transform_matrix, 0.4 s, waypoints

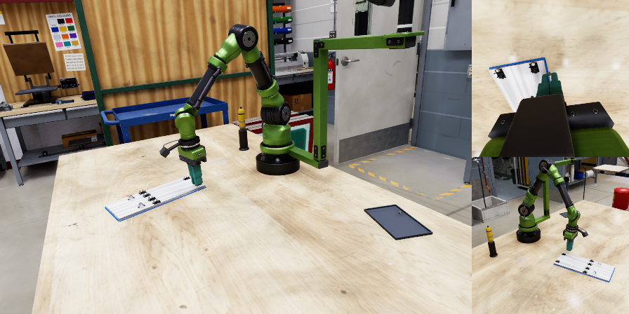R 340 27 43, -7 -3 -100, -25 97 -1, 6. Camera 621 1013 473, -38 -86 -33, -90 43 -8
matrix: -0.967 -0.247 -0.068 0.340 -0.246 0.969 -0.032 0.027 0.073 -0.014 -0.997 0.043; gripper: 0.006

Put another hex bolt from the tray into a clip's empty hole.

matrix: -0.967 -0.247 -0.067 0.348 -0.245 0.969 -0.032 -0.001 0.073 -0.014 -0.997 0.039; gripper: 0.000
